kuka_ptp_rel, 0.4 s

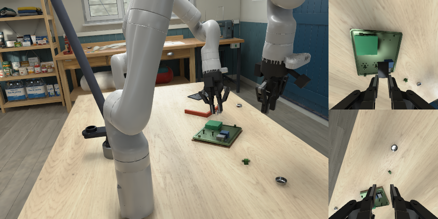R joints 23 21 23 99 -19 62 -52, 481 -239 981, 0 15 -99, -87 -49 -8, 30. L joints 60 34 46 113 -60 52 -29, 412 33 886, -1 -36 -93, 79 -58 22, 20. Camera 71 -945 1265, 12 93 -34, 99 -16 -7

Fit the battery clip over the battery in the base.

R: PTP_REL {A1 5.71, A2 0.35, A3 1.67, A4 -0.87, A5 6.92, A6 0.39, A7 -7.72}
L: PTP_REL {A1 9.38, A2 5.62, A3 4.45, A4 -2.14, A5 10.69, A6 -1.84, A7 -12.12}
L: GRIP(14.3)
